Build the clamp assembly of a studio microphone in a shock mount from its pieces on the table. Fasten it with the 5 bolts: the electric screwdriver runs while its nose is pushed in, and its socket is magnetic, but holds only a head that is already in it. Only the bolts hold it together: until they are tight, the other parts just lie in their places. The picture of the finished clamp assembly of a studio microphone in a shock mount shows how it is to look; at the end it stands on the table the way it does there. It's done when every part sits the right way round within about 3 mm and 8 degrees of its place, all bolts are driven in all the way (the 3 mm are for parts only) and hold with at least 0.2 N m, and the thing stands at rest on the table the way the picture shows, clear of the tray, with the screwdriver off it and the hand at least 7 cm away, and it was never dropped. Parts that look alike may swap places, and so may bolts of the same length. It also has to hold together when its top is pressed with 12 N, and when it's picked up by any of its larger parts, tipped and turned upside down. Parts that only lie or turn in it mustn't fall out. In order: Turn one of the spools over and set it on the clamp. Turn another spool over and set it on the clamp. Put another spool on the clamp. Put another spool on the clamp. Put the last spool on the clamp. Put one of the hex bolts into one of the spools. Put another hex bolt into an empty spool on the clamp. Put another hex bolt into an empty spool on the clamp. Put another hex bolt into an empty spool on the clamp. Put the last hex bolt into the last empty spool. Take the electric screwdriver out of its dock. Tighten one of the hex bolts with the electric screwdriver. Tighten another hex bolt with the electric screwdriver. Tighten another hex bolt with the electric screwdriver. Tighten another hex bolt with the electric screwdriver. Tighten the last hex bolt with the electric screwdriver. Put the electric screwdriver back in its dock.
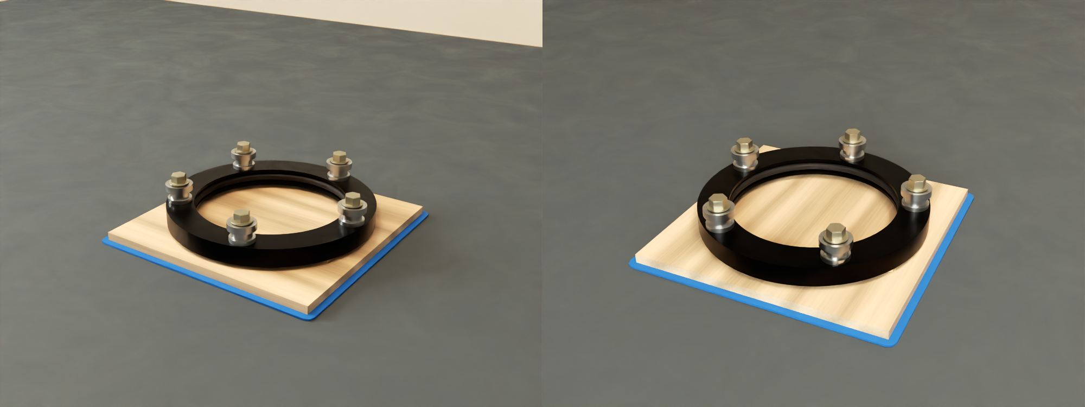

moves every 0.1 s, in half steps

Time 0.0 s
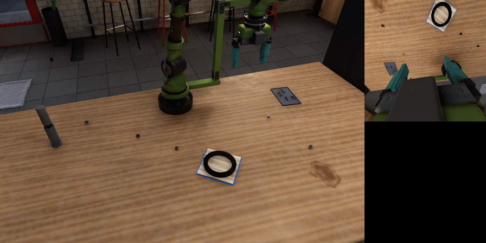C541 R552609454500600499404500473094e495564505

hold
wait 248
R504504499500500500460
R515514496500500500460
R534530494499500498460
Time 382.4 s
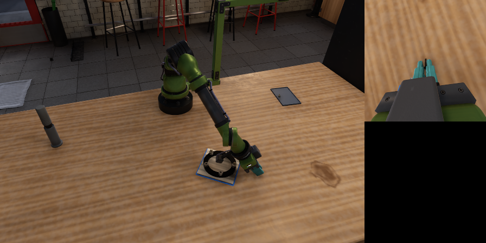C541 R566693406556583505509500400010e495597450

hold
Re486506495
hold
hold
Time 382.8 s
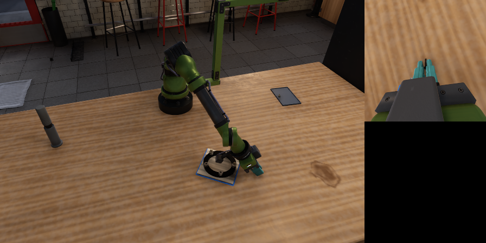C541 R565693406556583505509500400010e493597449

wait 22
R500488500
R498474501
R494462502501500507500
R488456501501500517500
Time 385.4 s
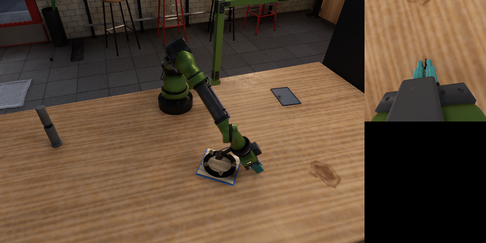C541 R565689406556583505509500400010e493594452

R481458502501498527500
R471466502503498533500
R462476504503500536500
R457484506503500536500
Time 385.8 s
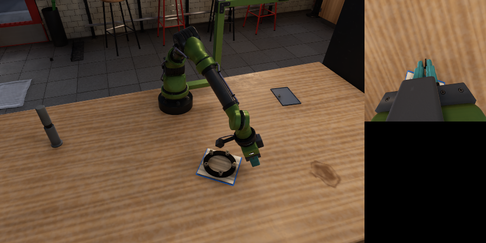C541 R560681407537593507509503401010e501588459

R454488506503498536500
R454488506502500539500
R455490504502500539500
R455492504503500536500
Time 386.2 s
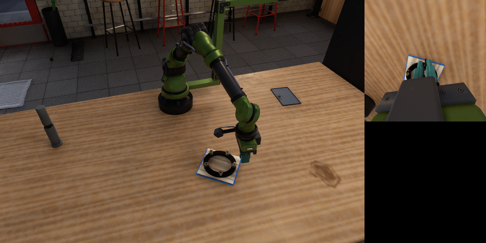C541 R550678408510599508508507401010e507586462

R454494506503500536500
R455492504503502536500
R454494506503502536500
R454494506503502536500
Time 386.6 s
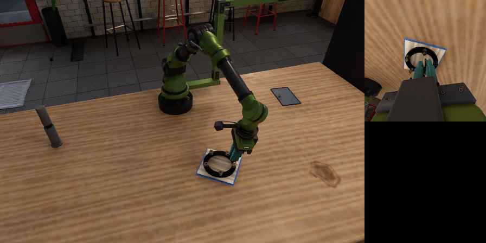C541 R539676409481598510504511401010e513588463

R454494506504502538500
R452492504504502538500
R452492504503504536500
R454494506503504536500
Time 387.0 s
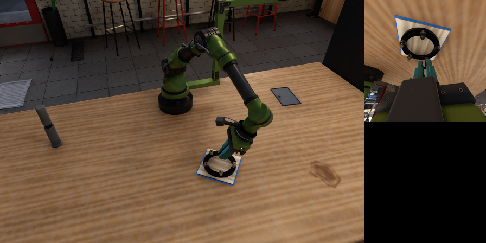C541 R528674410455589513498513401010e518591463

R455500507503504536500
R455506507503504536500
R464518505503504533500
R476532501502502529500
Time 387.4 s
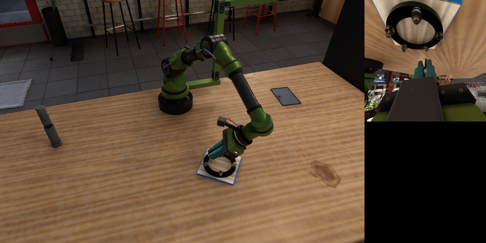C541 R519676411435574516491514401010e524597462

R486536501502502519500
R494532502
R498520501
hold
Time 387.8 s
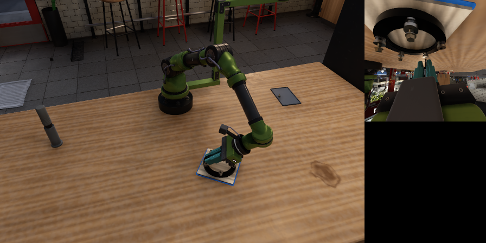C541 R517682411429568517489514402010e527603460

hold
hold
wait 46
R501502502
R501504502
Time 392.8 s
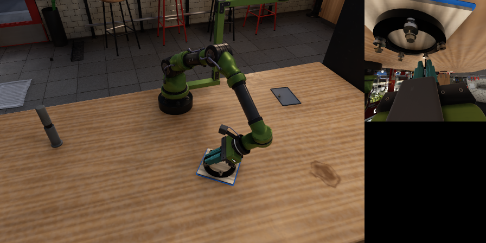C541 R518683411429568517489514402010e527603460

hold
R500504500
R500504500
R500504500
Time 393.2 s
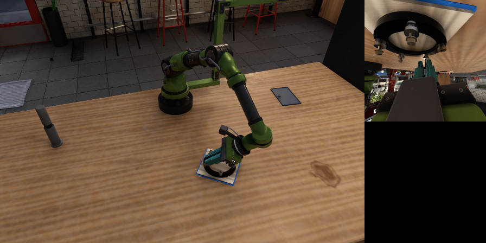C541 R518683412429568517489514402010e527603460

hold
R500506500
hold
R500500500500500500500
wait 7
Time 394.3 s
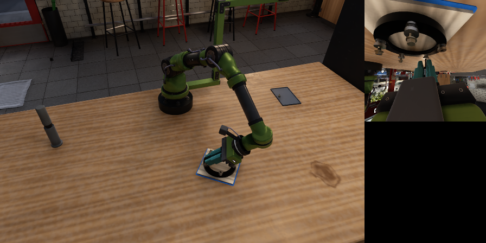C541 R518683412429568517489514402010e527603460

hold
hold
hold
hold
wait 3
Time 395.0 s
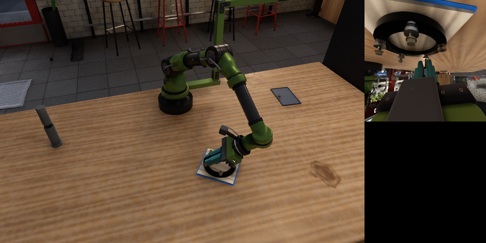C541 R518683412429568517489514402010e527603460

R500498500
R500494500
R500492500
hold
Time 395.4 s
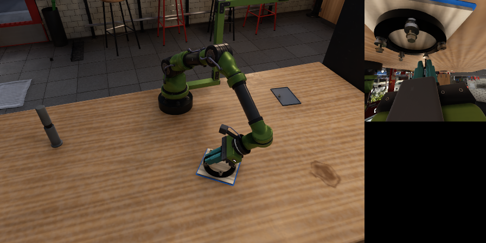C541 R518682412429568517489514402010e527603460

hold
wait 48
R500488500
R500474500500500497500
R506464495499500488500
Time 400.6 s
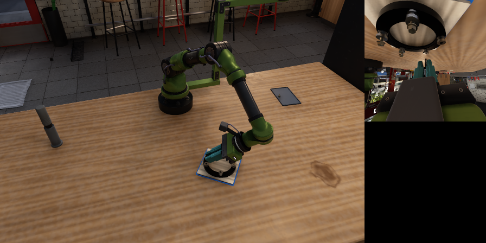C541 R518679411430569517489514402010e527601461

R513462490497500477500
R522472483497500470500
R530488474497500467500
R535500470497500464500
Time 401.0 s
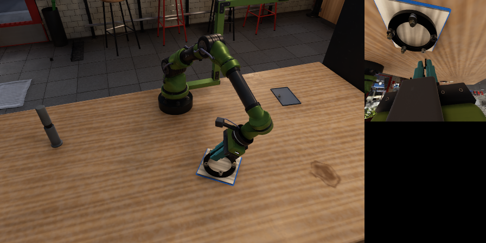C541 R522674408444582516492514401010e521595462

R535504470495500464500
R535508470495500464500
R535510467495502464500
R534512469493502465500
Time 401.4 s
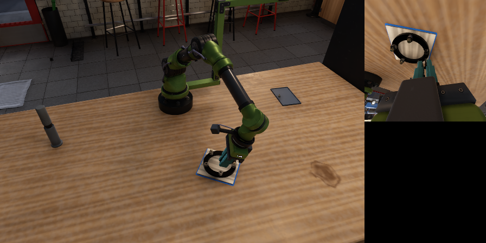C541 R530675401468594513495512401010e515594459

R535512470493502465500
R535510470493502465500
R535512470493502465500
R533512471493504465500
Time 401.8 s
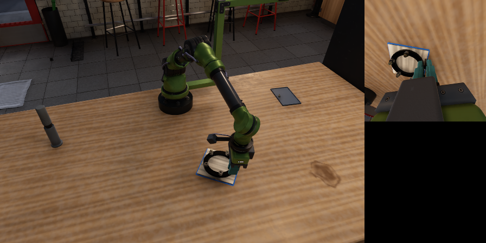C541 R537678395494599509497508400010e509594456

R532512473493504465500
R532512473493504465500
R533514471493504465500
R530520474493504465500
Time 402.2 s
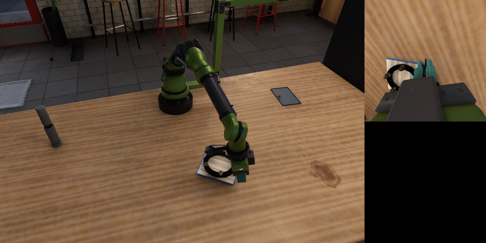C541 R546681388523597503495504400010e502596452

R527528476491504466500
R521532481493504468500
R514536489493504472500
R508536494496504482500
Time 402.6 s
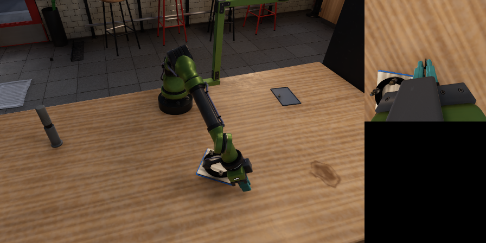C541 R550688385544590497493500400010e495600448

R503530498
R500518500499500498500
R500508500
hold
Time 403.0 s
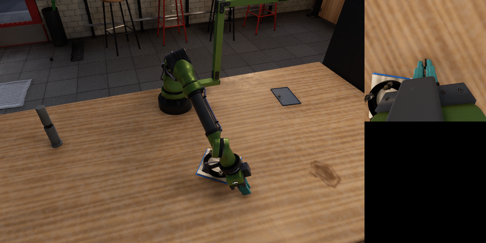C541 R550692384545589497492500400010e493602447

hold
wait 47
R497502500
hold
R499504498
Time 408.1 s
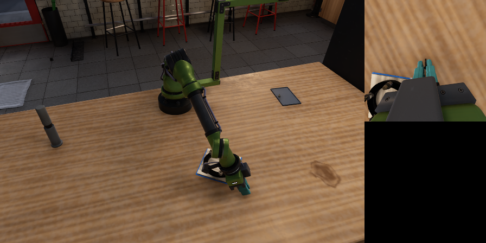C541 R549692384545589497492500400010e493602447

hold
R500502500500500500516
hold
hold
hold
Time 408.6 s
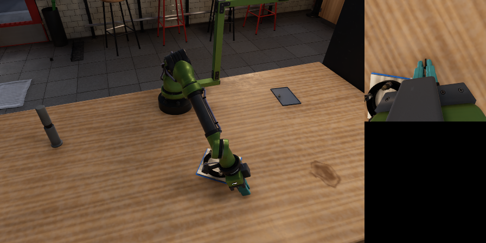C541 R549692384545589497492500400010e493602446

hold
hold
hold
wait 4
Re490504497
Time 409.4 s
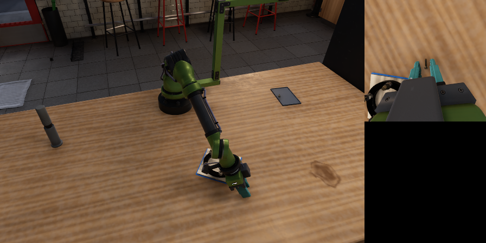C541 R549692384545589497492500400026e493602446

hold
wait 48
R500500500500500500494
R500492500500502500500
R500484500500506503500
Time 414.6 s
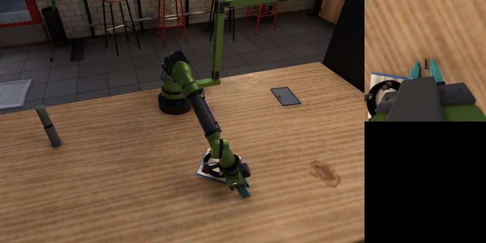C541 R549692384545589496492500400026e492602446

R500486500499516506504
R501494502502526509500
R500496500503532510500
R500496500503534510500
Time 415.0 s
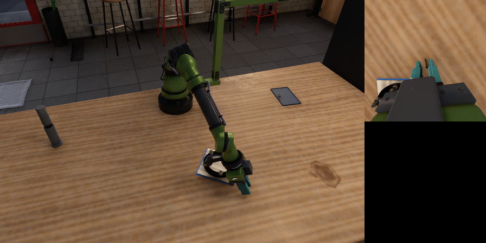C541 R549690384539592490475500403020e496598450

R500496500504536512500
R499496498504536512500
R499496498506536511500
R498498501506536511500
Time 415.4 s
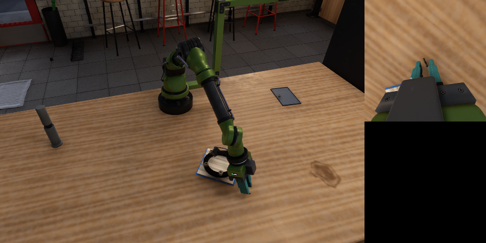C541 R549689384528595484450500413020e504595454

R501496502509536511500
R501496502509536511500
R500496500507536509500
R498496501509536508500
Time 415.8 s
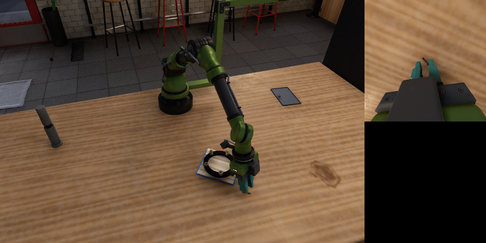C541 R549688384516597484428500430020e512595456

R498498501511536507500
R498498501511536507500
R500498500511536507500
R500498500511536507500
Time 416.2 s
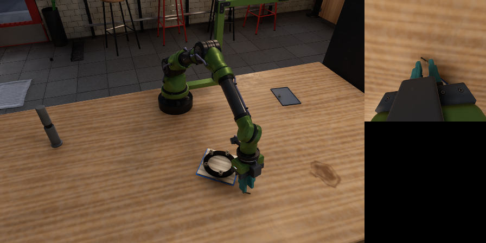C541 R549687385508599488414500449020e518599457

R498498501512536506500
R498496501512536506500
R498496501512536503500
R498498501512536503500
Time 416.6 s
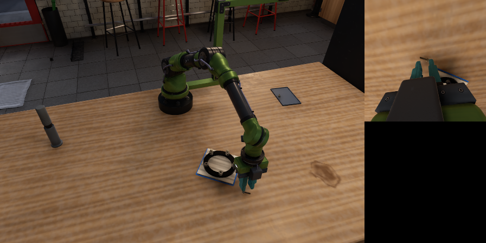C541 R549687385501600496402500478020e521604455

R496498501511536501500
R497498500513536500500
R496498498513536500500
R497498500513536500500
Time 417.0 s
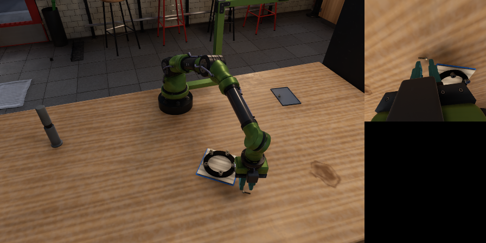C541 R548686385500600506400500506020e521609452

R498498501513534497500
R497498500513534497500
R497498500512536496500
R497498500512536496500
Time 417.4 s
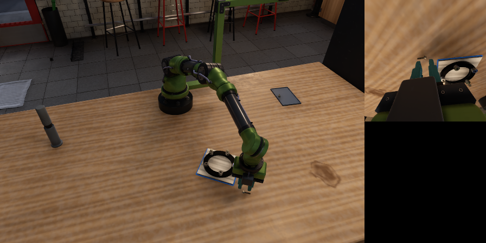C541 R547686385505599515405500532020e520615449

R497498500514536495500
R497498500512536493500
R499496498511536491500
R499496498509536493500
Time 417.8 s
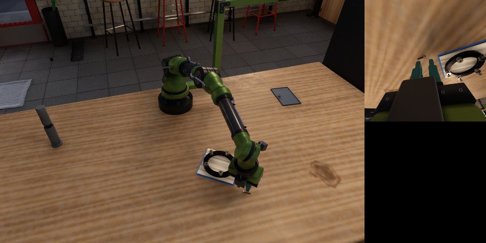C541 R547685385515597521418500557020e516617446

R499498498509534493500
R497498500511534491500
R496498498510536490500
R499498498509536488500
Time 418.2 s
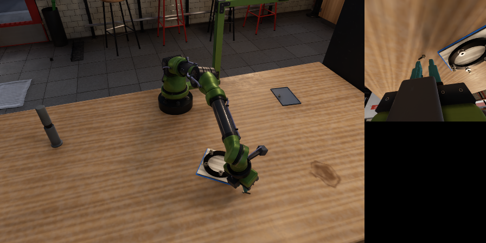C541 R546685385526594523435500576020e513615445

R499498498507536489500
R496498498507536489500
R498496497506536488500
R499498498505536486500
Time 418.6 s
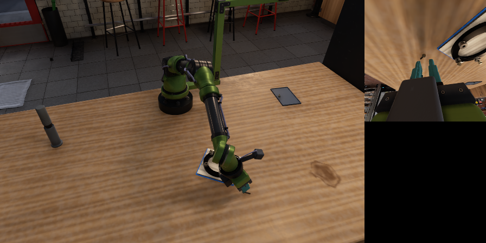C541 R546684384540590518458500591020e510610447

R497500500505536486500
R497502500505534486500
R497502500503534488500
R498502501503536488500e501472517
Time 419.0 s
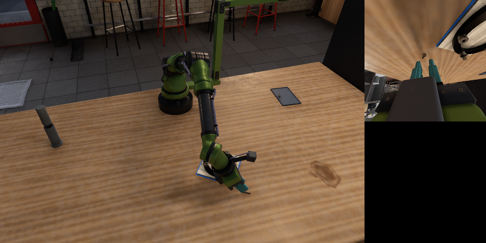C541 R545685384553585509483500599020e508603449

R498502501502536486500
R500504500499534486500
R500504500497534487500
R500504500499530488500
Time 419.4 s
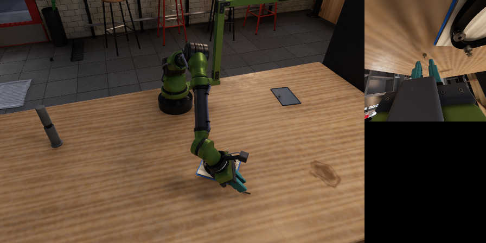C541 R546685385562578494510500600020e507597453

R500506500499522493500
R499508498499514496500
R500506500
hold
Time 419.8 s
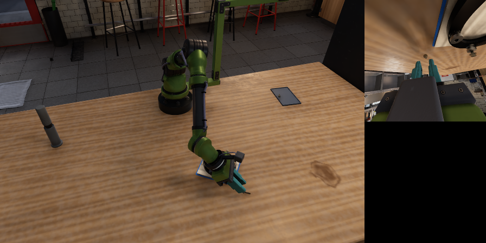C541 R546687384564576486521500598020e507596454

hold
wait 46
R503502500
R510508500502500499500
R519514498
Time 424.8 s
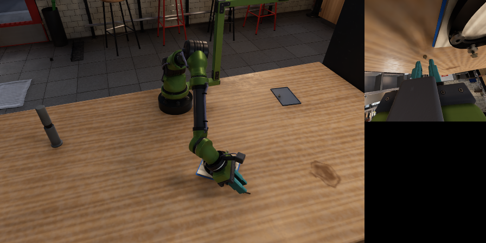C541 R547688384564576487521500598020e507596454

R519516498
R514516499
R508518501
R504518499499500498487
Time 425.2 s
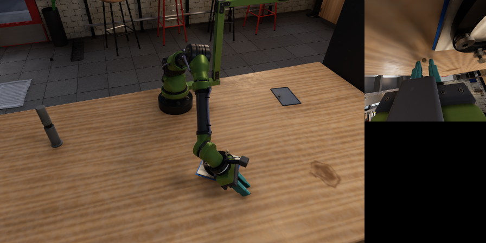C541 R550691384564576487521500598020e509599452

R500512500
R497504500500500500500
hold
R500500500
hold
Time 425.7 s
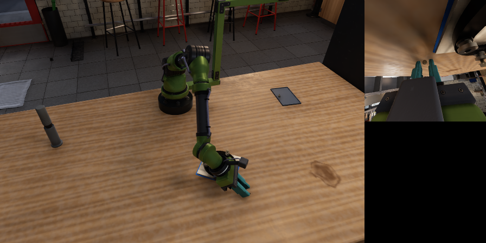C541 R550692384565575486521500598020e509600452

hold
hold
hold
hold
R500500500500500500496
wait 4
Re481498495
